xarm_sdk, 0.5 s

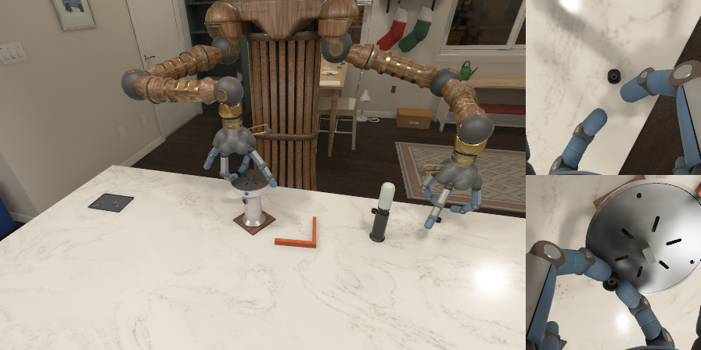R 628 -64 939, 0 0 -100, 95 -31 0, 15, tips 0 -17 163, 132 0 169, 0 18 162, -132 0 168. L 558 620 822, -1 0 -100, -59 -81 0, 30, tips 0 24 163, 145 0 159, 0 -25 163, -146 0 157. Base. Camera 1384 189 1434, -83 -18 -53, -19 98 -5
right.set_servo_cartesian([627.7, -63.7, 939.5, -180.0, 0.1, 72.0])
right.set_gripper_position(67)
right.move_thumb(0.0, -17.2, 163.1)
right.move_index(131.6, 0.0, 168.5)
right.move_middle(-0.3, 17.8, 162.5)
right.move_ring(-132.1, 0.0, 168.4)
left.set_servo_cartesian([557.5, 620.1, 821.6, 179.9, 0.4, -36.2])
left.set_gripper_position(128)
left.move_thumb(0.0, 24.4, 163.2)
left.move_index(144.9, 0.0, 158.6)
left.move_middle(-0.3, -24.8, 163.1)
left.move_ring(-145.9, -0.1, 157.4)
base.move(0.0, 0.0, 0.0)

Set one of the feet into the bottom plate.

right.set_servo_cartesian([627.7, -63.7, 939.2, -180.0, 0.1, 71.9])
right.set_gripper_position(103)
right.move_thumb(0.0, -22.2, 163.2)
right.move_index(132.0, -0.1, 168.1)
right.move_middle(-0.3, 21.5, 163.1)
right.move_ring(-131.7, 0.0, 168.1)
left.set_servo_cartesian([557.5, 619.9, 821.8, 180.0, 0.4, -36.2])
left.set_gripper_position(129)
left.move_thumb(0.0, 24.4, 163.1)
left.move_index(146.5, 0.0, 157.5)
left.move_ring(-146.2, -0.1, 157.2)
base.move(0.1, 0.1, 0.0)
